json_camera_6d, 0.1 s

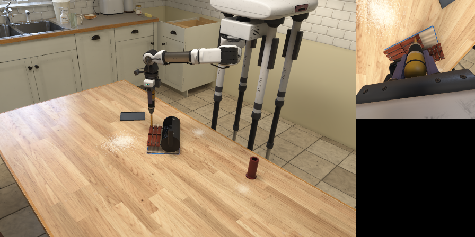R -137 -98 1533, -4 87 50, 22 -48 85, 36. Base. Camera 891, 4 -87 -50
{"arm": {"position": [-0.137, -0.098, 1.533], "rotation": [-0.975, -0.141, 0.174, 0.221, -0.479, 0.850], "gripper": 0.036}, "base": [0.000, 0.000, 0.000]}

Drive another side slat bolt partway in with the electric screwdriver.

{"arm": {"position": [-0.138, -0.099, 1.532], "rotation": [-0.968, -0.154, 0.196, 0.246, -0.475, 0.845], "gripper": 0.000}, "base": [0.000, 0.000, 0.000]}
